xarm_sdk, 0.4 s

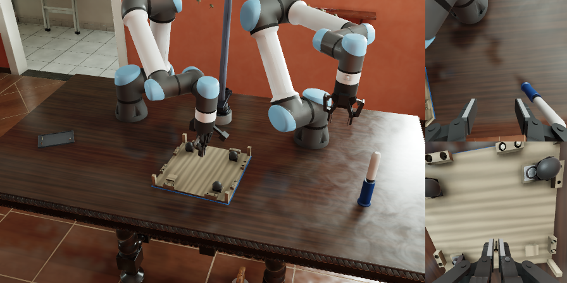R 410 26 110, -2 -9 -100, 97 -23 0, 6. L 329 503 276, 0 0 -100, 9 100 0, 56. Camera 1724 401 1075, -80 -20 -56, -25 97 1
right.set_servo_cartesian([410.4, 25.8, 110.4, 179.8, 5.3, 76.6])
right.set_gripper_position(60)
left.set_servo_cartesian([329.3, 503.5, 276.4, -179.9, -0.3, 175.0])
left.set_gripper_position(555)

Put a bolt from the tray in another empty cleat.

right.set_servo_cartesian([370.6, 117.6, 97.8, 179.7, 13.9, 81.2])
right.set_gripper_position(3)
left.set_servo_cartesian([329.4, 503.6, 276.3, -179.8, -0.2, 175.0])
